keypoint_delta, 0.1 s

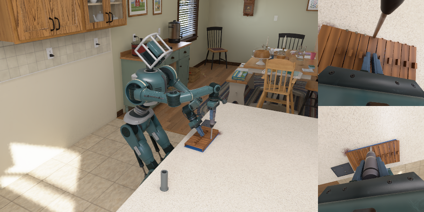R 363 781 1665, 1 100 0, -54 0 -84, 33. L 306 938 1701, 50 81 -32, -53 0 -85, 7. Base. Camera 985, 0 39 92, 100 0 0

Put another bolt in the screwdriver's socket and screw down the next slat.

R501503500481500472516500527 L501505500502502508495502496 B500500500
